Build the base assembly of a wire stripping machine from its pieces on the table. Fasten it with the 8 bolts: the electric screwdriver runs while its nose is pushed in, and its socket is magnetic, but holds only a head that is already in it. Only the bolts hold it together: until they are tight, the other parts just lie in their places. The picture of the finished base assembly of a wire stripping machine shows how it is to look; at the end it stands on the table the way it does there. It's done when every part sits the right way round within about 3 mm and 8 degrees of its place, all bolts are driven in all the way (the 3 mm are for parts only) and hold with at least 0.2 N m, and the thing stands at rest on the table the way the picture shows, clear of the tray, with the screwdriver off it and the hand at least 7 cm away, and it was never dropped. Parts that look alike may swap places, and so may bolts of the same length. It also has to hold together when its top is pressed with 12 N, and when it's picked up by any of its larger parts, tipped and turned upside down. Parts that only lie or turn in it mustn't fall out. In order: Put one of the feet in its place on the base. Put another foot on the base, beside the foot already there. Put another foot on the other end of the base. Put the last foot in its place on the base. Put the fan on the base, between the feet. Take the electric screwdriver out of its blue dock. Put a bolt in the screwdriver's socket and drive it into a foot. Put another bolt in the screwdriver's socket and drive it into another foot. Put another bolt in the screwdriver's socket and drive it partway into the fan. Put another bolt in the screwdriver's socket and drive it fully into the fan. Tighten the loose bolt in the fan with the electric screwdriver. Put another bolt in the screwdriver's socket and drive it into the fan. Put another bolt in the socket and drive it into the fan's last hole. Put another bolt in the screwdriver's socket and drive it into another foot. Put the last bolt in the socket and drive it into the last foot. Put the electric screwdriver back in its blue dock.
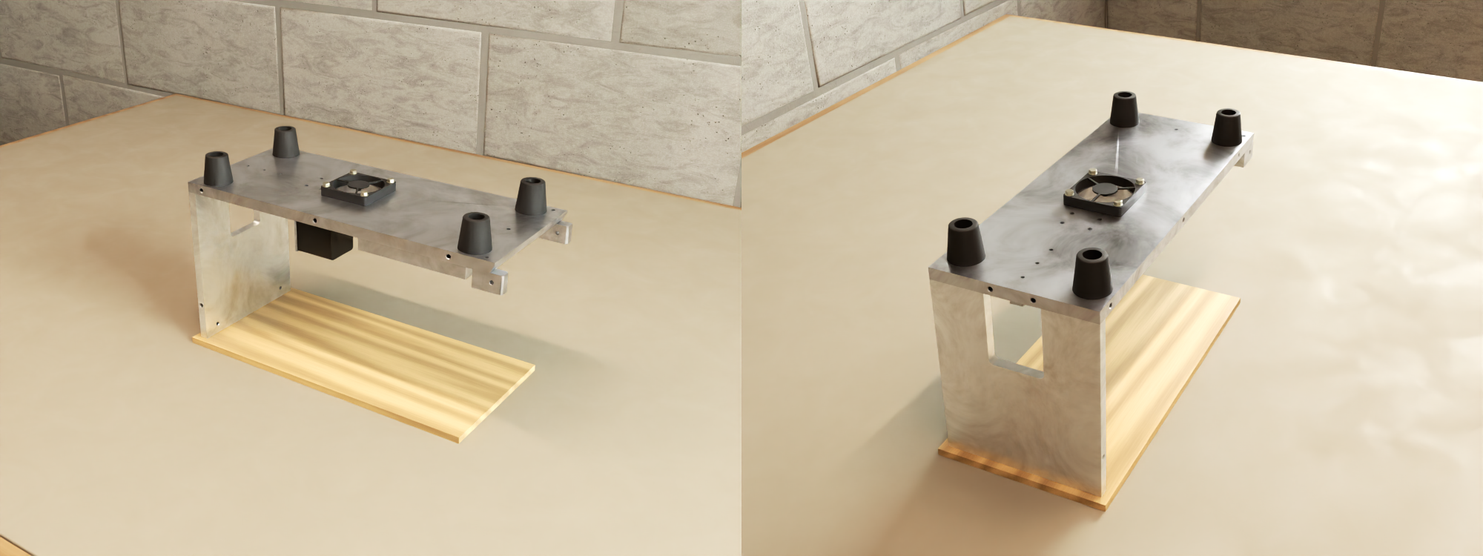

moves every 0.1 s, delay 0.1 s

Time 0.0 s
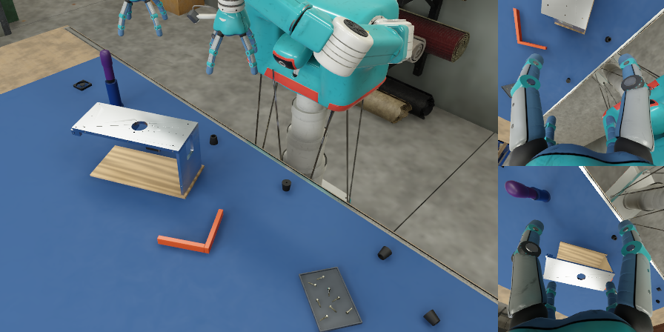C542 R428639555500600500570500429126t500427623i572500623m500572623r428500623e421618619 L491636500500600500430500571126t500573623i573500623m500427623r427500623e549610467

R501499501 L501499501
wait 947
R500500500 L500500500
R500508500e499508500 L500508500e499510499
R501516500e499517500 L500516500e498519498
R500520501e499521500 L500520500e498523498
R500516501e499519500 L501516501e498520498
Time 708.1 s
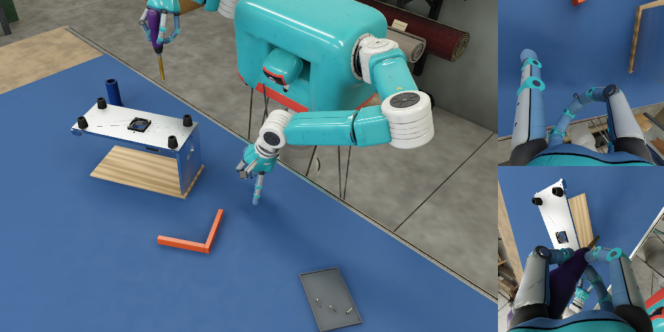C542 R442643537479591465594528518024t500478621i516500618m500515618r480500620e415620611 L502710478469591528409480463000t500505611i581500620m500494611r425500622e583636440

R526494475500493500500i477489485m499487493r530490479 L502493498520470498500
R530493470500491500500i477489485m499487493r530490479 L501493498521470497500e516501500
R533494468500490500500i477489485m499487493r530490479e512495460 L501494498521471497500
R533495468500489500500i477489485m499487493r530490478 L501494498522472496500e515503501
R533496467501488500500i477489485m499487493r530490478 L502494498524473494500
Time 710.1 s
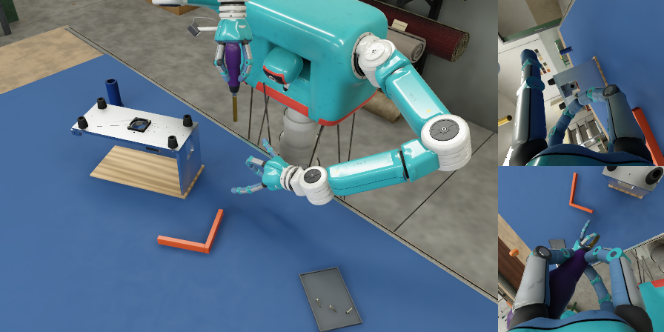C542 R492637481502591458569529567023t500478621i516500618m500515618r480500620e449614556 L502698473427525564552580529000t500505611i581500620m500494611r425500622e606653442

Ri477489485m499487493r530490478 L498494500533494487500
Ri477489485m499487493r530490478 L497494501532495488500
Ri477489485m499487493r530490478 L494495504529496489500
Ri477489485m499487493r530490478 L492496506525497490500
Ri477489485m499487493r530490478 L489496509520498492500
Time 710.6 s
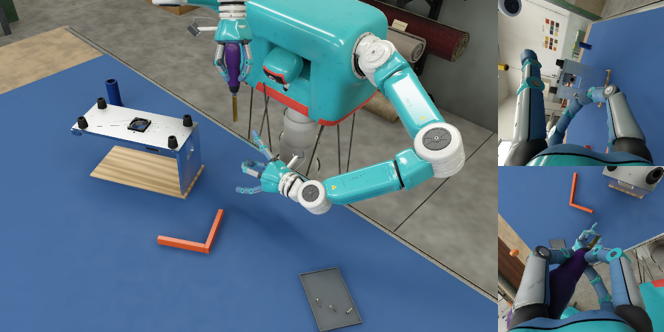C542 R493637481502591458569529567023t500478621i516500618m500515618r480500620e449614556 L499695474425504566562537569000t500505611i581500620m500494611r425500622e603658441

Ri477489485m499487493r530490478 L487496511514499494500
Ri477489485m499487493r530490478 L487497512508499497500
Ri477489485m499487493r530490478 L489497511503500499500
Ri477489485m499487493r530490478 L492498508
Ri477489485m499487493r530490478 L495498505
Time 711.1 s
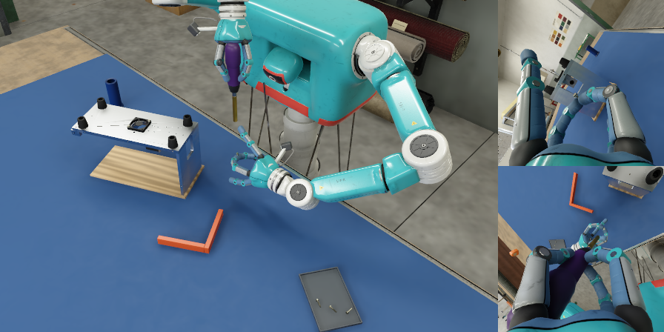C542 R492637481502591458569529567023t500478621i516500618m500515618r480500620e449614556 L492695480424500565564522574000t500505611i581500620m500494611r425500622e597662441

Ri477489485m499487493r530490478 L498498503
Ri477489485m499487493r530490478
Ri477489485m499487493r530490478 L501498501
Ri477489485m499487493r530490478
Ri477489485m499487493r530490478
Ri477489485m499487493r530490478
Ri477489485m499487493r530490478
Ri477489485m499487493r530490478
Ri477489485m499487493r530490478
Ri477489485m499487493r530490478
Ri477489485m499487493r530490478
Ri477489485m499487493r530490478
Ri477489485m499487493r530490478
Ri477489485m499487493r530490478
Ri477489485m499487493r530490478
Ri477489485m499487493r530490478
Ri477489485m499487493r530490478
Ri477489485m499487493r530490478
Ri477489485m499487493r530490478
Ri477489485m499487493r530490478
Ri477489485m499487493r530490478
Ri477489485m499487493r530490478
Ri477489485m499487493r530490478
Ri477489485m499487493r530490478
Ri477489485m499487493r530490478
Ri477489485m499487493r530490478
Ri477489485m499487493r530490478
R501498501i477489485m499487493r530490478
R501501501500499500500i477489485m499487493r530490478
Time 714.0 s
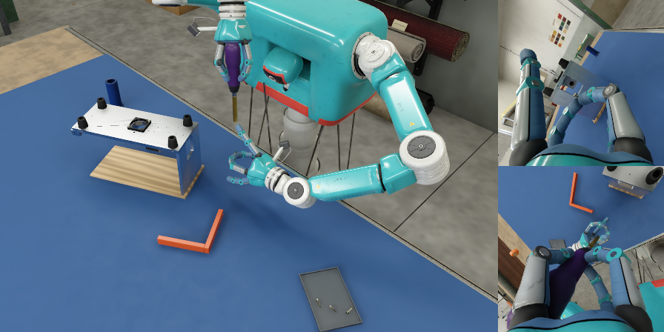C542 R492637481502591458569529567023t500478621i516500618m500515618r480500620e449614556 L492695480424500565563523574000t500505611i581500620m500494611r425500622e597662441

R501505501500497500500i477489485m499487493r530490478
R500511502500495500500i477489485m499487493r530490478
R499516502500494500500i477489485m499487493r530490478
R499521501500492500500i477489485m499487493r530490478
R499523501500491500500i477489485m499487493r530490478
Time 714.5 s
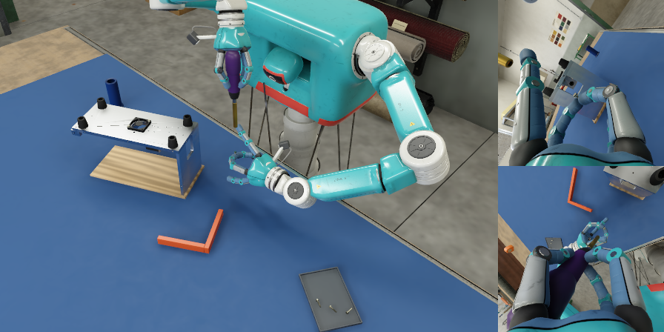C542 R492644481506591459563529572023t500478621i516500618m500515618r480500620e445619556 L492695480424500565563523574000t500505611i581500620m500494611r425500622e597662441

R499522502500492500500i477489485m499487493r530490478
R499518502500493500500i477489485m499487493r530490478
R501512501500495500500i477489485m499487493r530490478
R501506501500497500500i477489485m499487493r530490478
Ri477489485m499487493r530490478
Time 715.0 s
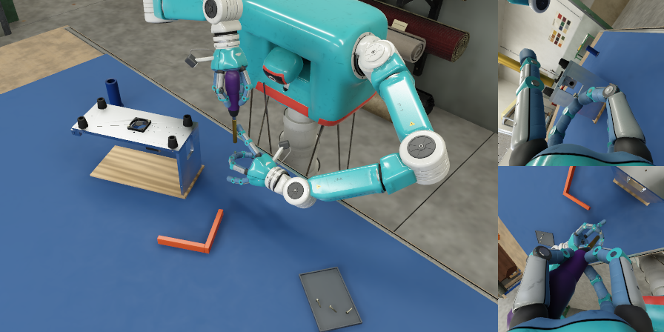C542 R492655482511591460553528580023t500478621i516500618m500515618r480500620e442626556 L492695480424500565563523574000t500505611i582500620m500494611r425500622e597662441

Ri477489485m499487493r530490478
R501498501i477489485m499487493r530490478
Ri477489485m499487493r530490478
Ri477489485m499487493r530490478
Ri477489485m499487493r530490478
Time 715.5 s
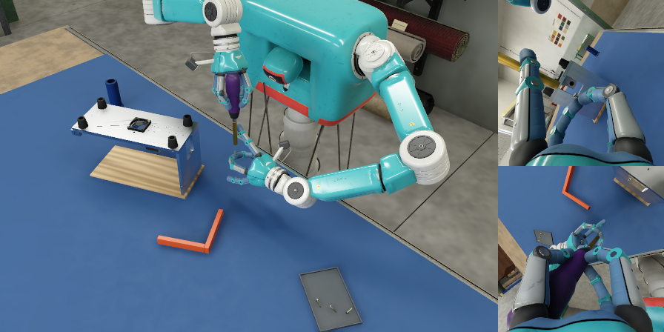C542 R492656482511591461553528580023t500478621i516500618m500515618r480500620e441626556 L492695480424500565563523574000t500505611i582500619m500494611r425500622e597662441

Ri477489485m499487493r530490478
Ri477489485m499487493r530490478
Ri477489485m499487493r530490478
Ri477489485m499487493r530490478
Ri477489485m499487493r530490478
Ri477489485m499487493r530490478
Ri477489485m499487493r530490478
Ri477489485m499487493r530490478
Ri477489485m499487493r530490478
Ri477489485m499487493r530490478
Ri477489485m499487493r530490478
Ri477489485m499487493r530490478
Ri477489485m499487493r530490478
Ri477489485m499487493r530490478
Ri478489485m499487493r530490478
Ri478489485m499487493r530490478
Ri477489485m499487493r530490478
Ri477489485m499487493r530490478
Ri478489485m499487493r530490478
Ri478489485m499487493r530490478
Ri478489485m499487493r530490478
Ri478489485m499487493r530490478
R501497501i478489485m499487493r530490478
Ri478489485m499487493r530490478
Ri478489485m499487493r530490478
Ri478489485m499487493r530490478
Ri478489485m499487493r530490478
Ri478489485m499487493r530490478
Ri478489485m499487493r530490478
Ri478489485m499487493r530490478
Ri478489485m499487493r530490478
Ri478489485m499487493r530490478
Ri478489485m499487493r530490478
Ri478489485m499487493r530490478
Ri478489485m499487493r530490478
Ri478489485m499487493r530490478
Ri478489485m499487493r530490478
Ri478489485m499487493r530490478
R500500501i478489485m499487493r530490478
R500503501i478489485m499487493r530490478
R500507500i478489485m499487493r530490478
R500508500i478489485m499487493r530490478
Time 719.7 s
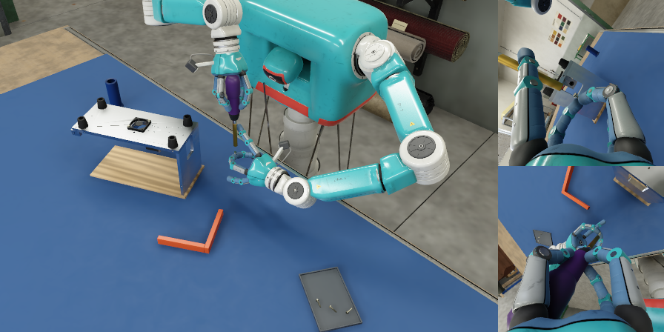C542 R492658481511591460553528580023t500478621i516500618m500515618r480500620e441628556 L492695480424500565563523574000t500505611i583500619m500494611r425500622e597662441

R500506500i478489485m499487493r530490478
R500503501i478489485m499487493r530490478
R501501501i478489485m499487493r530490478
R501500501i478489485m499487493r530490478
R501500502i478489485m499487493r530490478
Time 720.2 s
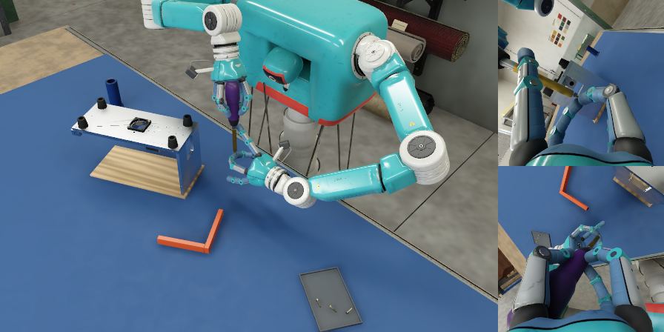C542 R492661481511591461553528580023t500478621i516500618m500515618r480500620e441629556 L492695480424500565563523574000t500505611i583500619m500494611r425500622e597662441

Ri478489485m499487493r530490478
Ri478489485m498487493r530490478
R501497501i478489485m498487493r530490478
Ri478489485m498487493r530490478
R501498502i478489485m498487493r530490478
Ri478489485m498487493r530490478
R501498501i478489485m498487493r530490478
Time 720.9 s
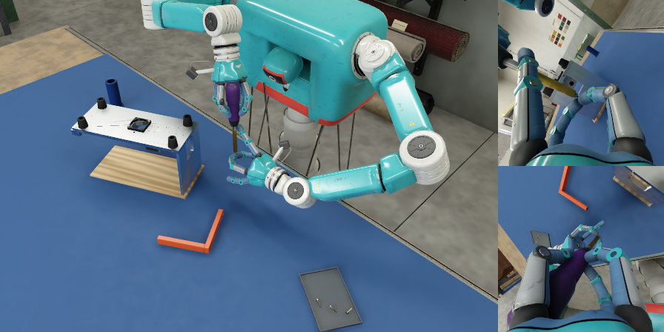C542 R492662482511591460553528580023t500478621i516500618m500515618r480500620e440630556 L492695480424500565563523574000t500505611i583500619m500494611r425500622e597662441

R501498500i478489485m498487493r530490478
R500499500i478489485m498487493r530490478
Ri478489485m498487493r530490478
Ri478489485m498487493r530490478
Ri478489485m498487493r530490478
Ri478489485m498487493r530490478
Ri478489485m498487493r530490478
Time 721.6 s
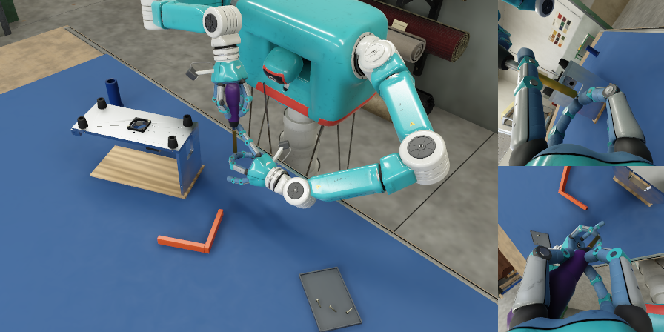C542 R492662482511591461553528580023t500478621i516500618m500515618r480500620e440630556 L492695480424500565563523574000t500505611i583500619m500494611r425500622e597662441

Ri478489485m498487493r530490478
Ri478489485m498487493r530490478
Ri478489485m498487493r530490478
Ri478489485m498487493r530490478
Ri478489485m498487493r530490478
Ri478489485m498487493r530490478
Ri478489485m498487493r530490478
Ri478489485m498487493r530490478
Ri478489485m498487493r530490478
Ri478489485m498487493r530490478
Ri478489485m498487493r530490478
Ri478489485m498487493r530490478
Ri478489485m498487493r530490478
Ri478489485m498487493r530490478
Ri478489485m498487493r530490478
Ri478489485m498487493r530490478
Ri478489485m498487493r530490478
Ri478489485m498487493r530490478
Ri478489485m498487493r530490478
Ri478489485m498487493r530490478
Ri478489485m498487493r530490478
Ri478489485m498487493r530490478
Ri478489485m498487493r530490478
Ri478489485m498487493r530490478
Ri478489485m498487493r530490478
Ri478489485m498486493r530490478
Ri478489485m498486493r530490478
Ri478489485m498486493r530490478
Ri478489485m498486493r530490478
Ri478489485m498486492r530490478
Ri478489485m498486492r530490478
Ri478489485m498486492r530490478
Ri478489485m498486493r530490478
Ri478489485m498486493r530490478
Ri478489485m498486492r530490478
Ri478489485m498486492r530490478
Ri478489485m498486492r530490478
Ri478489485m498486492r530490478
Ri478489485m498486492r530490478
Ri478489485m498486492r530490478
Ri478489485m498486492r530490478
Ri478489485m498486492r530490478
Ri478489485m498486492r530490478
Ri478489485m498486492r530490478
Ri478489485m498486492r530490478 Lm500510492
Ri478489485m498486492r530490478
Ri478489485m498486492r530490478
Ri478489485m498486492r530490478
Ri478489485m498486492r530490478
Ri478489485m498486492r530490478
Ri478489485m498486492r530490478
Ri478489485m498486492r530490478
Ri478489485m498486492r530490478
Ri478489485m498486492r530490478
Ri478489485m498486492r530490478
Ri478489485m498486492r530490478
Ri478489485m498486492r530490478
Ri478489486m498486493r530490478
Ri478489486m498486493r530490478
Ri478489485m498486492r530490478
Ri478489485m498486492r530490478
Ri478489485m498486492r530490478
Ri478489485m498486492r530490478 Lt500498498i501500499m500505496
Ri478489486m498486493r530490478 Lt500500501i501500500m500501500
Ri478489486m498486493r530490478 Lt500502500m500498500
Ri478489486m498486493r530490478 Lt500503500i501500499m500497500
Ri478489485m498486492r530490478 Lt500504500m500495500
Ri478489485m498486492r530490478 Lt500507500i504500497m500494500r494500497
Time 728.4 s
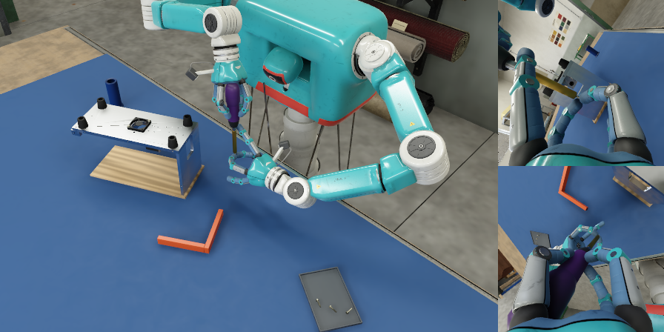C542 R492662481511591461553528580023t500478621i516500618m500515619r480500620e440630556 L492695480424500565563523574003t500508611i583500619m500492611r425500622e597662441

Ri478489485m498486492r530490478 Li509500494r487500493
Ri478489485m498486492r530490478 Li510500493r487500493
Ri478489485m498486492r530490478 Lt500501500i509500493r486500491
Ri478489485m498486492r530490478 Lr490500493
Ri478489485m498486492r530490478 Li503500497r493500495
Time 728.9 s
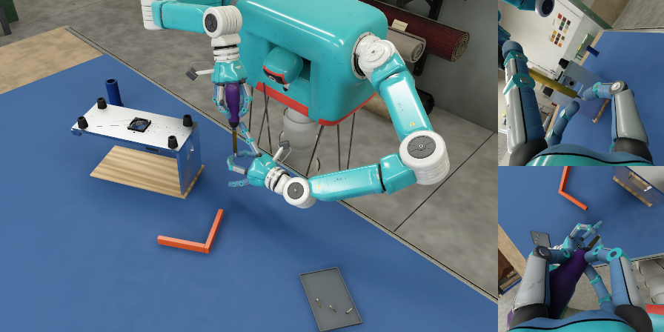C542 R492662481511591461553528580023t500478621i516500618m500515618r480500620e440630556 L492695480424500565563523574013t500513611i594500611m500487611r407500612e597662441

Ri478489485m498486492r530490478 Li503500497
Ri478489485m498486492r530490478 Lr499500499
Ri478489485m498486492r530490478
Ri478489485m498486492r530490478 Lr499500499
Ri478489485m498486492r530490478 Lr498500498
Ri478489485m498486492r530490478
Ri478489485m498486492r530490478
Ri478489485m498486492r530490478
Ri478489485m498486492r530490478
Ri478489485m498486492r530490478
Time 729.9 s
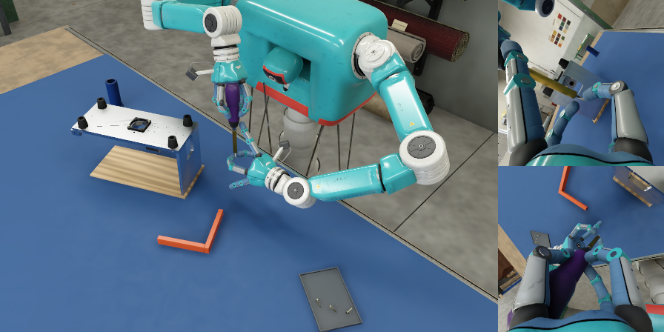C542 R492662481511591461553528580023t500478621i516500618m500515618r480500620e440630556 L492695480424500565563523574013t500513611i593500611m500487611r405500610e597662441

Ri478489486m498486492r530490478
Ri478489486m498486492r530490478
Ri478489486m498486492r530490478
Ri478489486m498486492r530490478
Ri478489486m498486492r530490478
Ri478489486m498486492r530490478
Ri478489486m498486492r530490478
Ri478489486m498486492r530490478
Ri478489486m498486492r530490478
Ri478489486m498486492r530490478
Ri478489486m498486492r530490478
Rt500525484i478489486m498486492r530490478
Ri478489486m498486492r530490478
Rt500526483i478489485m498486492r530490478
Ri478489486m498486492r530490478
Ri478489485m498486492r530490478
Rt500525484i478489486m498486492r530490478
Ri478489486m498486492r530490478
Rt500526483i478489485m498486492r530490478
Ri478489486m498486492r530490478
Ri478489485m498486492r530490478
Rt500525484i478489486m498486492r530490478
Ri478489486m498486492r530490478
Rt500526483i478489485m498486492r530490478
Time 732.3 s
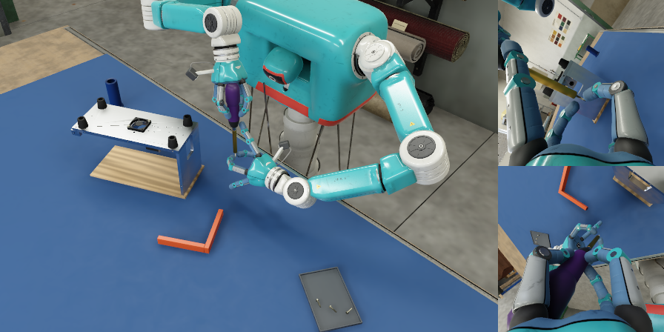C542 R492662481511591461553528580023t500478621i516500618m500515618r480500620e440630556 L492695480424500565563523574013t500513611i593500611m500487611r405500610e597662441

Ri478489486m498486492r530490478
Ri478489486m498486492r530490478
Rt500525484i478489486m498486492r530490478
Ri478489486m498486492r530490478
Rt500526483i478489485m498486492r530490478
Ri478489486m498486492r530490478
Ri478489486m498486492r530490478
Rt500525484i478489486m498486492r530490478
Ri478489486m498486492r530490478
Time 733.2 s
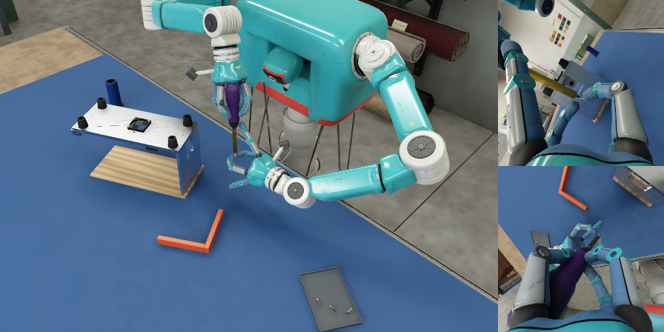C542 R492662481511591461553528580023t500478621i516500618m500515618r480500620e440630556 L492695480424500565563523574013t500513611i593500611m500487611r405500610e597662441

Ri478489486m498486492r530490478
Rt500526483i478489486m498486492r530490478
Ri478489486m498486492r530490478
Ri478489486m498486492r530490478
Rt500525484i478489486m498486492r530490478
Ri478489486m498486492r530490478
Ri478489486m498486492r530490478
Rt500526483i478489486m498486492r530490478
Ri478489486m498486492r530490478
Ri478489486m498486492r530490478
Rt500525484i478489486m498486492r530490478
Ri478489486m498486492r530490478
Ri478489486m498486492r530490478 L502498500
Rt500526483i478489486m498486492r530490478 L503498498
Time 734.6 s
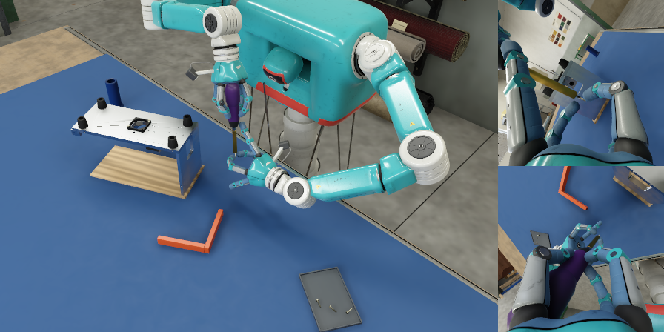C542 R492662481511591461553528580023t500478621i516500618m500515618r480500620e440630556 L492695480424500565563523574013t500513611i593500611m500487611r405500610e597662441

R500496501i478489486m498486492r530490478 L507498495
R500495501i478489486m498486492r530490478 L511499491
R497492503t500525484i478489486m498486492r530490478 L516499486499500499500
R493487504499501500500i478489486m498486492r530490478 L520500481498500497500t500498500m500502500
R487480506500503500500i478489486m498486492r530490478 L523499476496500495500t500498499i503500498m500502499r499500499
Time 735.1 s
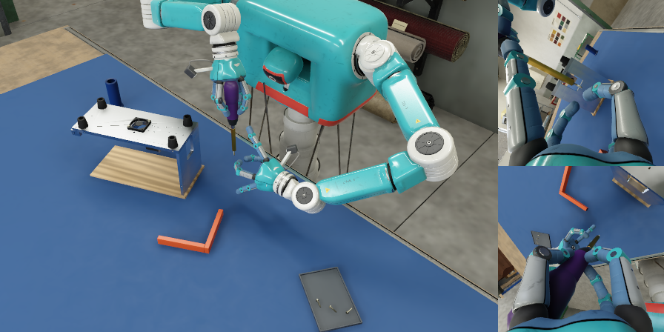C542 R490659482511591460553529580023t500478621i516500618m500515618r480500620e439629558 L498695473424502565564522574012t500513611i593500611m500488611r405500610e602658441

R482476508501505501500t500526483i478489486m498486492r530490478 L525499473493500493500t500496498i501500499m500505497r501500500
R475472510501508501500i478489486m498486492r530490478 L525499471491500491500t500494496i497500502m500509494r503500503
R470471513501510500500i478489486m498486492r530490478 L522499470489500489500i495500504r505500504
R466473513501512500500t500525484i478489486m498486492r530490478 L520499469488501488500t500502502i503500498m500497503r498500499
R465476513501514500500i478489486m498486492r530490478 L520500468488501487500r496500496
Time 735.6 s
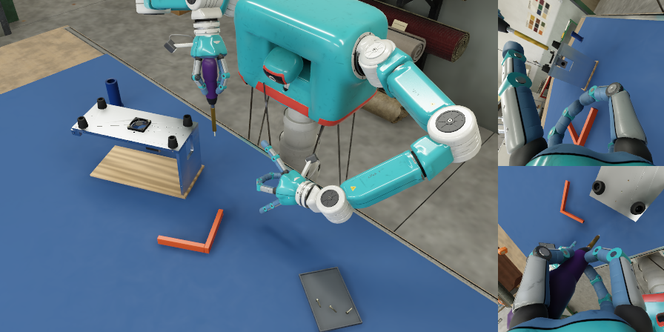C542 R475646488504592461565527571023t500478621i516500618m500515618r480500620e434621565 L511696457427527563568524569000t500508608i592500612m500495607r409500613e609644442

R463479515501515500500i478489486m498486492r530490478 L520501467487500487500
R461481517500514501500t500526483i478489486m498486492r530490478 L519501468487500487500
R460484517500514501500i478489486m498486492r530490478 L519500468487501486500r495500496
R460488515500514501500i478489486m498486492r530490478 L519500467487501486500
R459492515500514501500t500525484i478489486m498486492r530490478 L518500466488501486500
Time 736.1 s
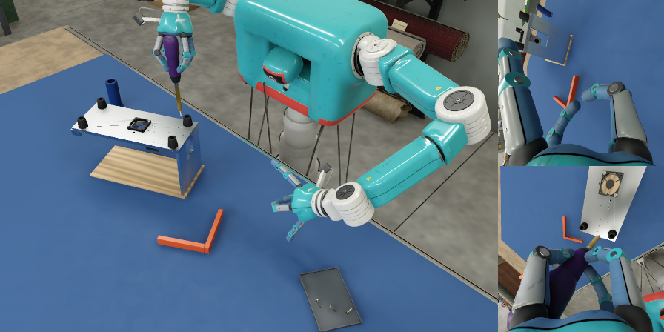C542 R453638496493592462582528550023t500478621i516500618m500515618r480500620e427617576 L522698437439559552575522563008t500511611i596500609m500489611r406500611e610635444

R459496516500514500500i478489486m498486492r530490478 L518501466488501487500
R460502517499514500500i478489486m498486492r530490478 L517502466487501487500
R463507516499514501500t500526483i478489486m498486492r530490478 L518503467487501486500
R468511513499512501500i478489486m498486492r530490478 L517503467488501486500
R474513510499509501500i478489486m498486492r530490478 L516504467488501486500
